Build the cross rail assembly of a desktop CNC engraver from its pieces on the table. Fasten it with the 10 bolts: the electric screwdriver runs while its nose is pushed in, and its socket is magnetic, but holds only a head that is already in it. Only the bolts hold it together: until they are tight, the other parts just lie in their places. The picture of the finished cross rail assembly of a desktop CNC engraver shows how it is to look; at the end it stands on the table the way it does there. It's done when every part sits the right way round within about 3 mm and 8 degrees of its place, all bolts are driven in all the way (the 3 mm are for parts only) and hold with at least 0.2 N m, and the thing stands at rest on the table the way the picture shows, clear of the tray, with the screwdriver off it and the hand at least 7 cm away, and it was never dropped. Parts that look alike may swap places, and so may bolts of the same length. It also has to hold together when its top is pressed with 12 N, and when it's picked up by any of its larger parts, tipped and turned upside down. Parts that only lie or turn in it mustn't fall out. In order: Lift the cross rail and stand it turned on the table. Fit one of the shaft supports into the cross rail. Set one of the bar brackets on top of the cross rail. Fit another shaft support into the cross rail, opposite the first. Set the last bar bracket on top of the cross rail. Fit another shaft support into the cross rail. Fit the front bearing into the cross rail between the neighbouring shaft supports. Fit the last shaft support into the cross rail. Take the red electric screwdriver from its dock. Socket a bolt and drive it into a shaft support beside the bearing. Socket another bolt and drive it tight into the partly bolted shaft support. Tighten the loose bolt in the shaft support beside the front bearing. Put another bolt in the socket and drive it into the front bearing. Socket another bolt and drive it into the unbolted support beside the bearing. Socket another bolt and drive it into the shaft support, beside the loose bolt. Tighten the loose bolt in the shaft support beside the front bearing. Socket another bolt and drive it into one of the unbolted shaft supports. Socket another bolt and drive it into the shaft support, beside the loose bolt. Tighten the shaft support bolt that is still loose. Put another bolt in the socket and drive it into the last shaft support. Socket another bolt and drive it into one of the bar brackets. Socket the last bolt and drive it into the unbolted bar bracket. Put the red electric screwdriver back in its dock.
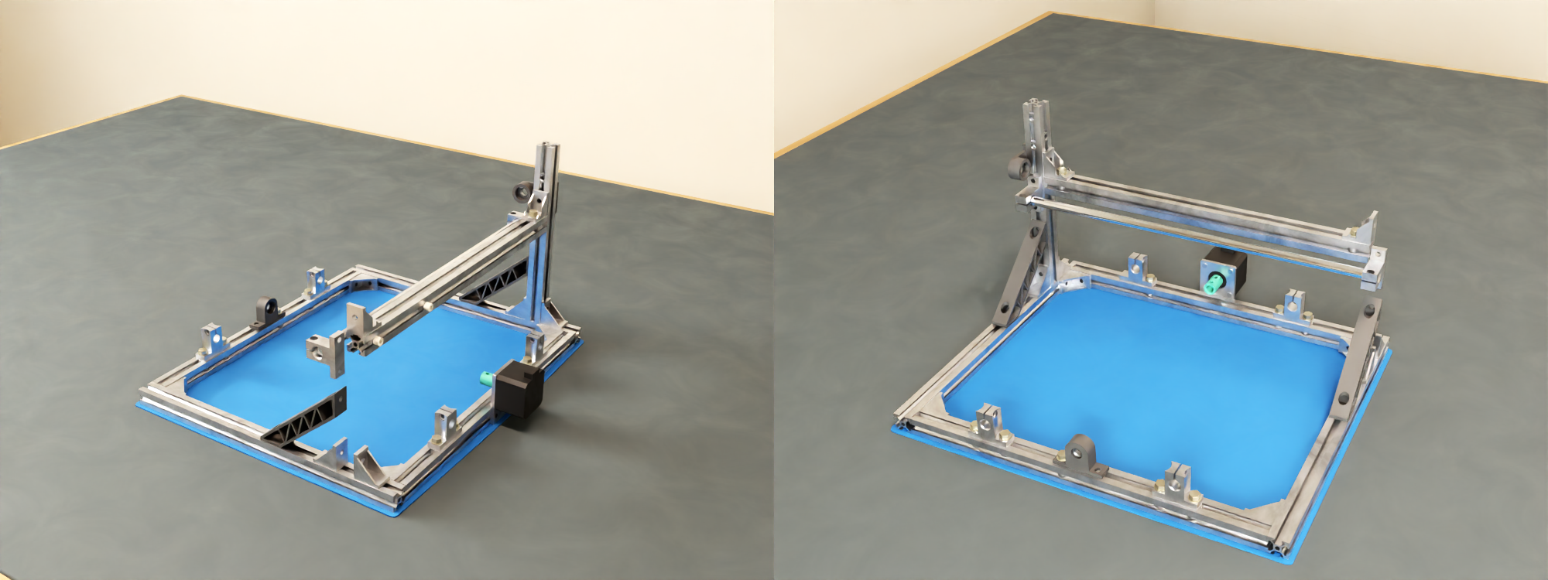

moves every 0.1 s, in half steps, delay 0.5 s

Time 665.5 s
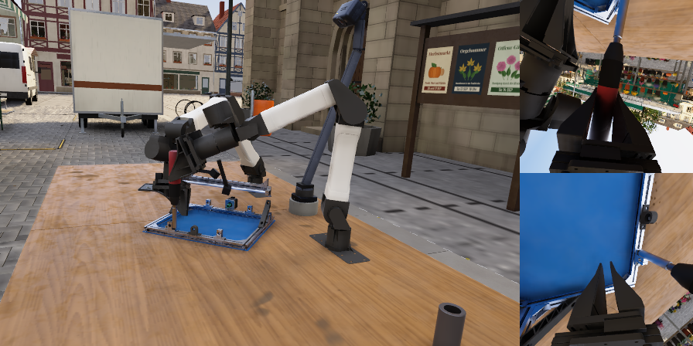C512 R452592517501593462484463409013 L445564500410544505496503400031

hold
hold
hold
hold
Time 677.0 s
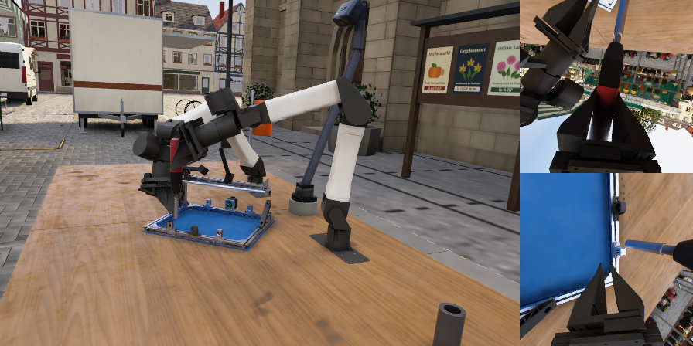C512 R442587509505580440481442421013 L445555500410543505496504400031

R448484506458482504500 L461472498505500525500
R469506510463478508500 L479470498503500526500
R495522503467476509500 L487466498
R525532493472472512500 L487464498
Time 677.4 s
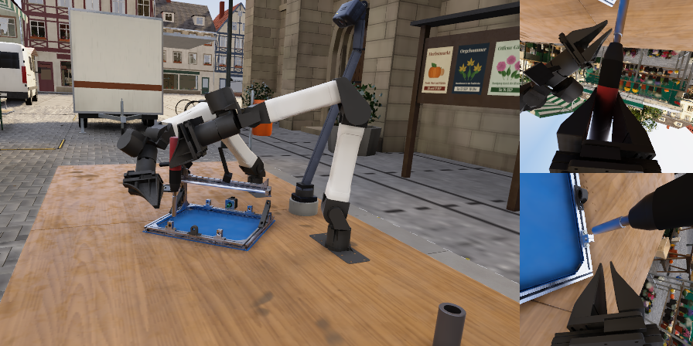C512 R432580504509564424481426436013 L444553502409540507494504400031

R544540487476470511500 L485456499
R548540486482472510500 L484446499
R543538489487478507500
R531528494493486504500
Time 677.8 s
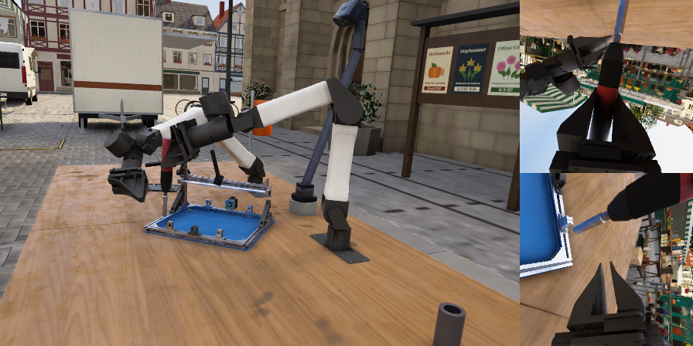C512 R424576504517542411490411456013 L439555502407536507494506400031

R522522496
hold
hold
L480438500501500526500
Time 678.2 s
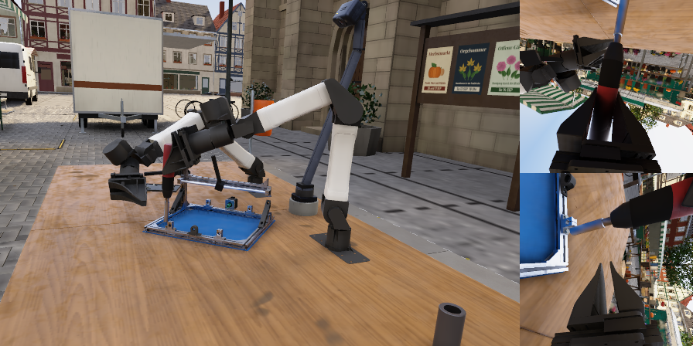C512 R429579502528530409502405469013 L440558502407537507494506400031

hold
hold
hold
hold
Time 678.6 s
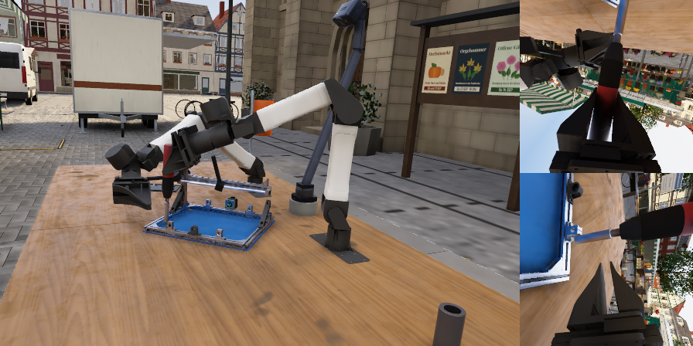C512 R432580501530528409505404472013 L440558502408537507494506400031

hold
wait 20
R504512501 L484438499
R500502502500500500500 L486438501499500527500
R500498500 L490440500499500525500
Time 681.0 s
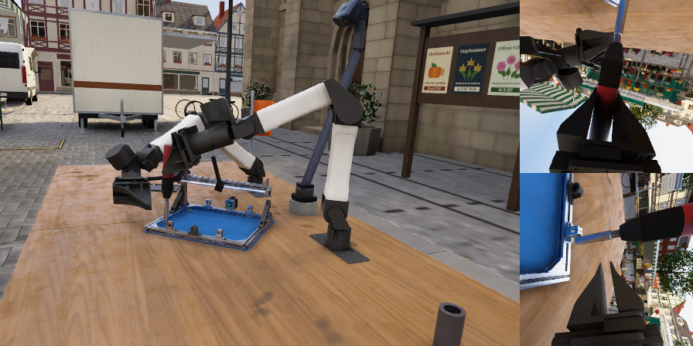C512 R432580501531528409505404472013 L440559502407537507494506400031

L492444491498498523500
L494446493498498519500
L498454498497498517500
L498466500497500513500
L496478501496498511500
L496482499496498509500
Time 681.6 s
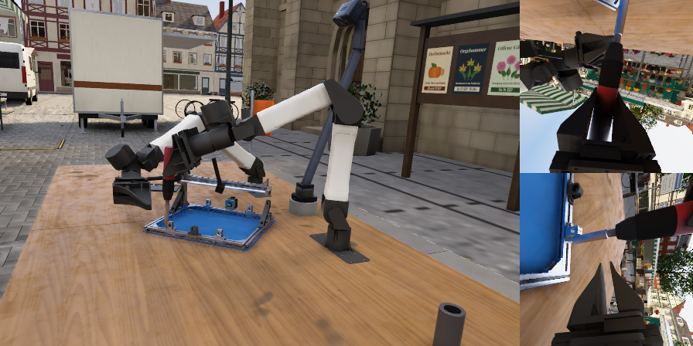C512 R431580502530528409505404472013 L440560502408537507495505400031

L493482497
L495486497
L498494500497500505500
L500502498496500501500
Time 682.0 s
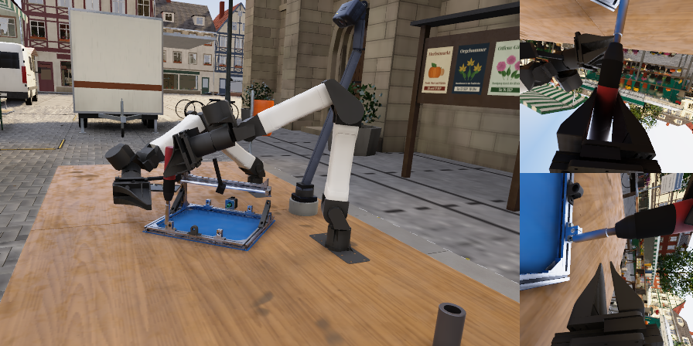C512 R431580502530528409505404472013 L441560502407537507494504400031

L504512497497498496500
L507522496496498493500
L509530496496500491500
L510528498
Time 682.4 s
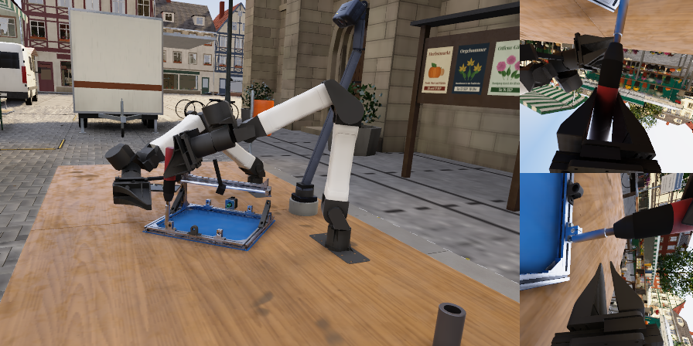C512 R431580502530528409505404472013 L441561502407537507494504400031

L507518503499500494500
L504514501499500496500
hold
hold
hold
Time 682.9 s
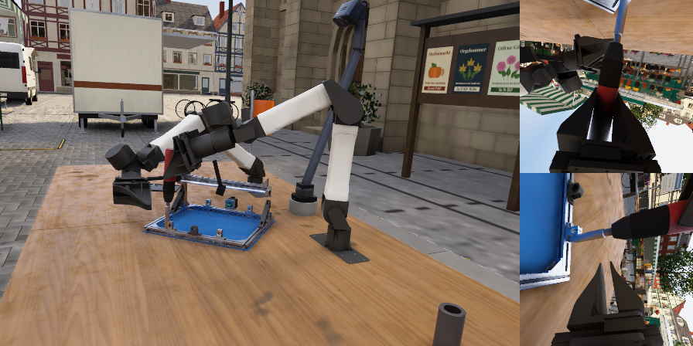C512 R431580502530528409505404472013 L441562502408538506494504400031

hold
hold
hold
hold
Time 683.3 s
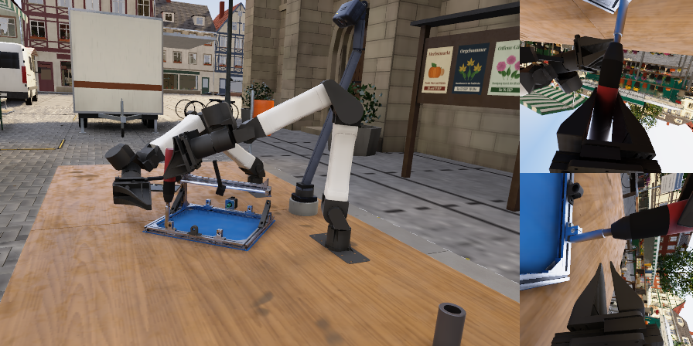C512 R431580502530528409505404472013 L441562502408538507494504400031

hold
hold
hold
hold
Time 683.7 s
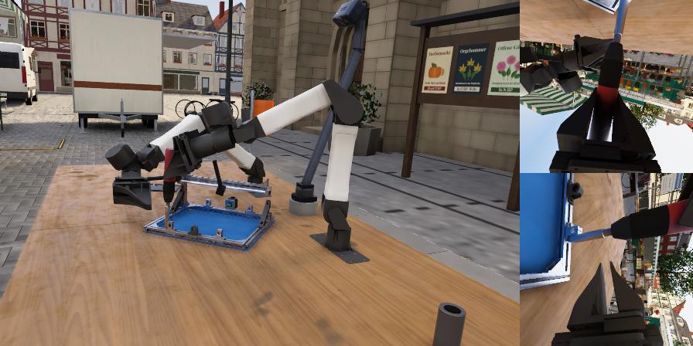C512 R431580502530528409505404472013 L441562502408538507494504400031

hold
hold
hold
hold
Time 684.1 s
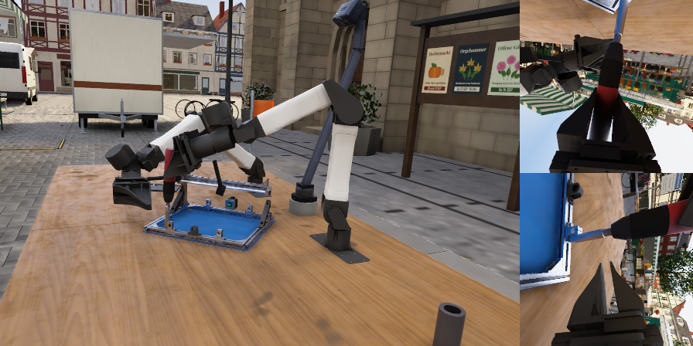C512 R431580502530528409505404472013 L441562502408538507494504400031

hold
hold
hold
hold
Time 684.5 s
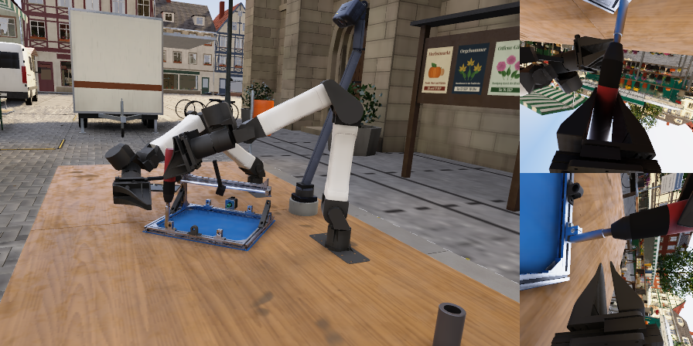C512 R431580502530528409505404472013 L441562502408538507494504400031

hold
L504516501
L507528503498500490500
L513544502496500480500
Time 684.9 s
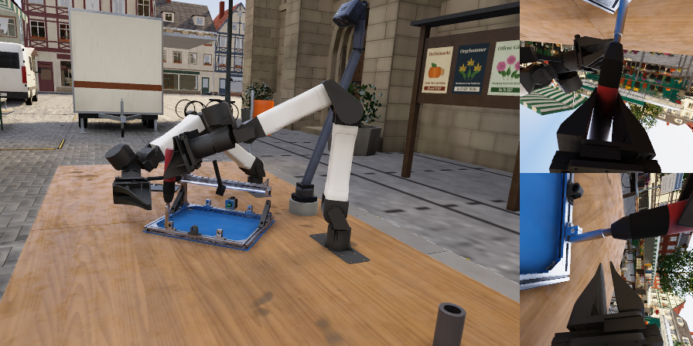C512 R431580502530528409505404472013 L441562502408538507494504400031

L527574501495500466500
L545610499494500452500
L567640497494500438500
L585658495492500428500
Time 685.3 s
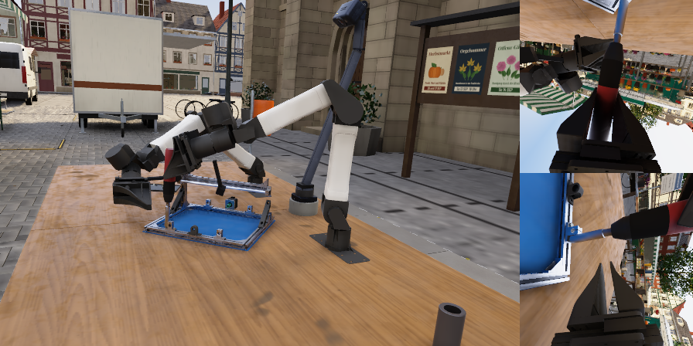C512 R431580502530528409505404472013 L441562502408538507494504400031

L589662496491500426500
L589662496
hold
L591656496492502430500
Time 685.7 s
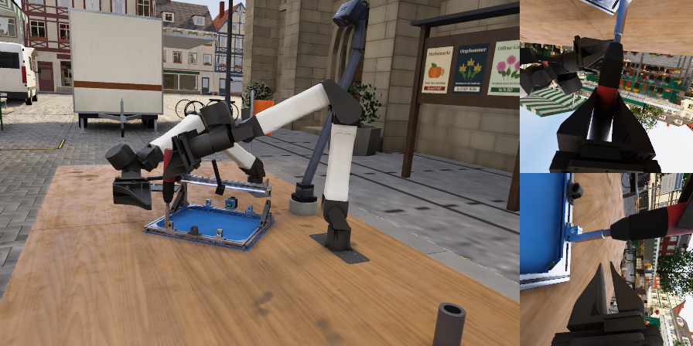C512 R431580502530528409505404472013 L440564503409540506495503400031

L589654496
L589654496
L591656496494500432500
L593660495
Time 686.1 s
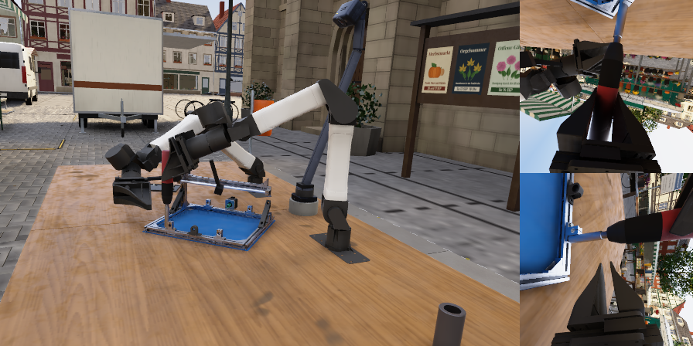C512 R431580502530528409505404472013 L439564503410544506495502400031

L595660495
L595660495495500434500
hold
L597662495
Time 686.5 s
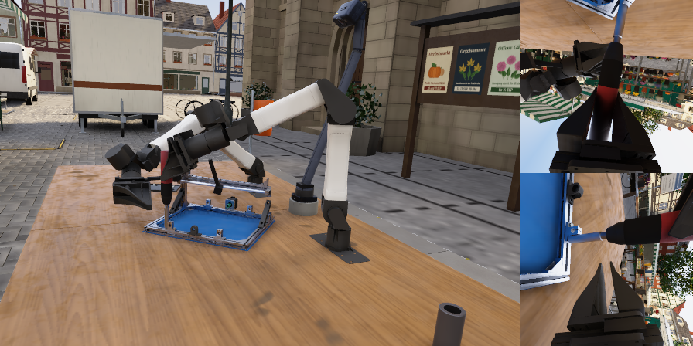C512 R431580502530528409505404472013 L439565503411545506494501400031

hold
hold
hold
hold
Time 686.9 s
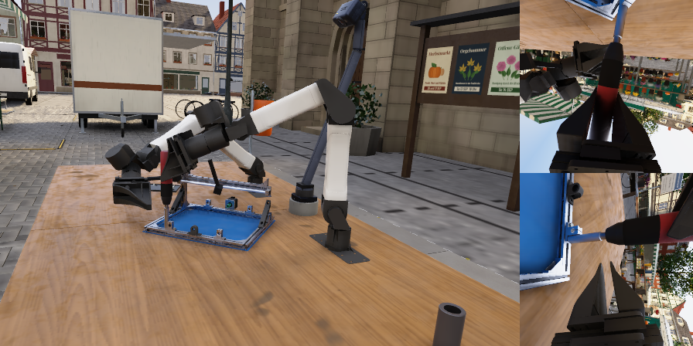C512 R431580502530528409505404472013 L439565503411545506494502400031

L595662497
hold
hold
hold
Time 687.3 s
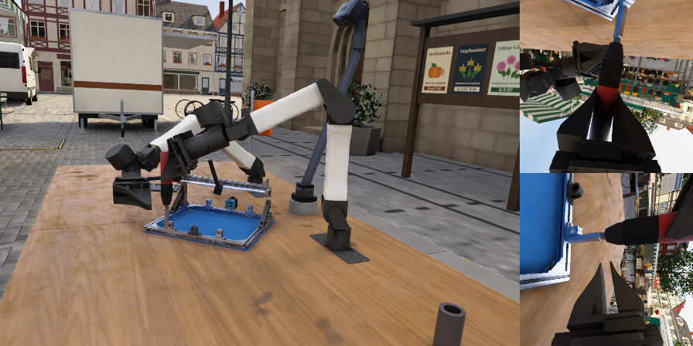C512 R431580502530528409505404472013 L439565503411545505495502400031

L595664497
L595664495
hold
L597666497
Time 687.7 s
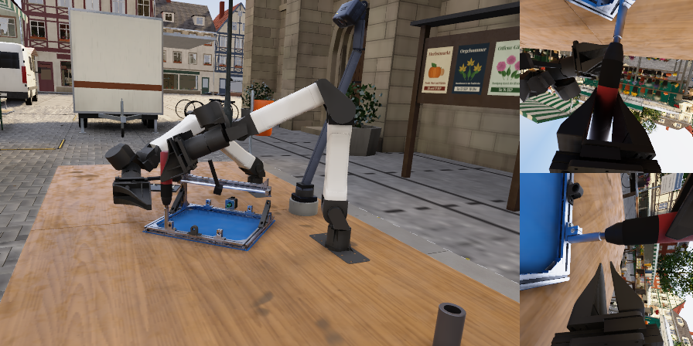C512 R431580502530528409505404472013 L439565503411545505495502400031

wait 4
L599670496494502430500
L601674494
L601674494
hold
hold
L599670494
L585652495496502438500
L571630498496502448500
L555608501496504458500
L543588499497502466500
L533564501497502476500
L520540500497502484500
L510518500498502492500
L500498500498502500500
L498496502498502502500
L498496502
hold
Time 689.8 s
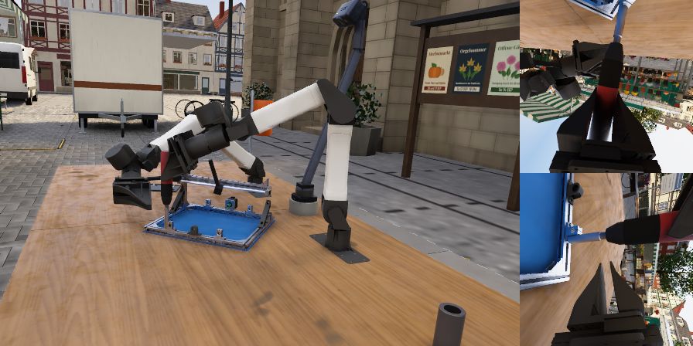C512 R431580502530528409505404472013 L439564503410543505495502400031

L498498502
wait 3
L498494500
L492480502500502508500
L487460505499502515500
L485442505500502518500
L482424502500502522500
L480418504
L481414506
L480406502499502525500
L480402504
L482400504
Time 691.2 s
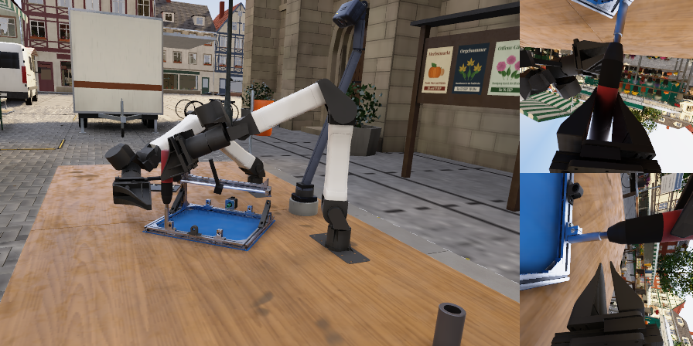C512 R431580502530528409505404472013 L439562502410542505496503400031

L483396506
L481394506
L481394506501502524500
L483398506
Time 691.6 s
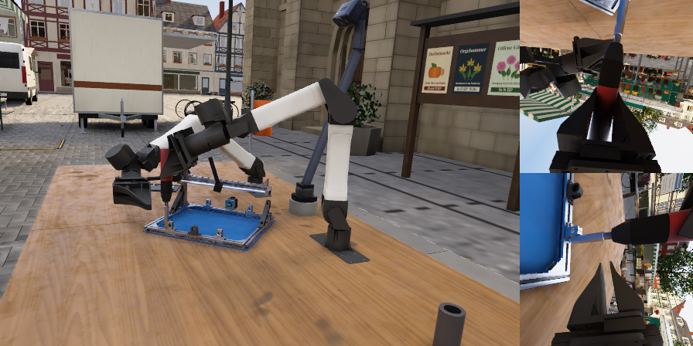C512 R431580502530528409505404472013 L438560503409542505495502400031

L483402506
hold
hold
hold
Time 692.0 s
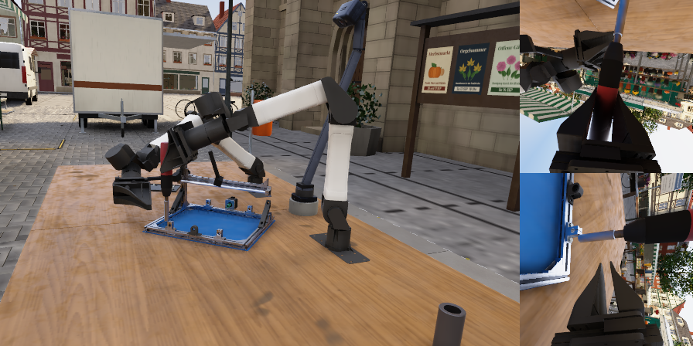C512 R431580502530528409505404472013 L438556503410543505495502400031

hold
hold
hold
hold
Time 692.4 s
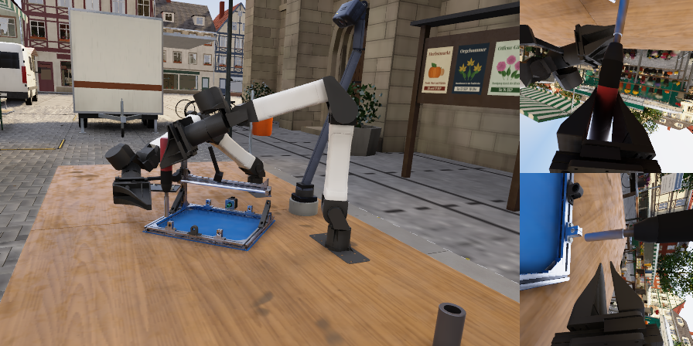C512 R431580502530528409505404472013 L438554503410543505495502400031

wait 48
R498498500
R495496503500502500500 L482428504
R493490506502504498497 L482436502501500524500
R484490513505508495500 L482438502
R472492522509514492500
R456488535512522489500
R444482546515528485500 L482440504
R438478555519532482500
R437480560518534480500 L482438502
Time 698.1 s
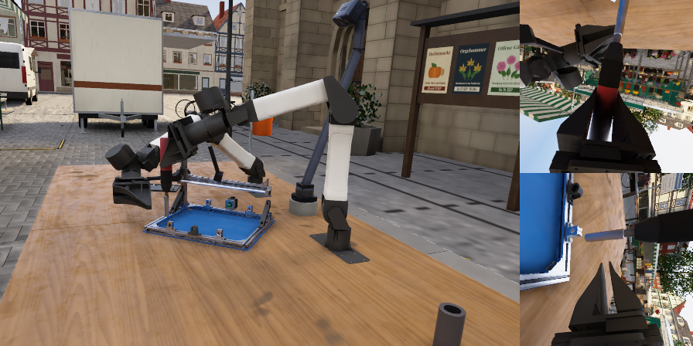C512 R430580502530529409504404471010 L438554503410543505495502400031

R437482564520534480500 L480432504503500526500
R440486567520536478500 L478422511504500528500
R445488570520536478500 L476404523509502533500
R449490572520536478500 L473380538512502540500
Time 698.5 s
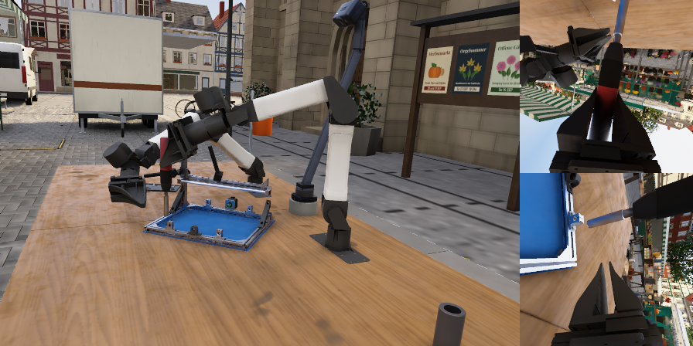C512 R423580508521534408493407464010 L438554503410543505495502400031

R452490573518536478500 L473350560520506549500
R456492576518536478500 L475322580528508556500
R459494580518536478500 L482300591533510561500
R462496583518536478500 L491292596535512562500
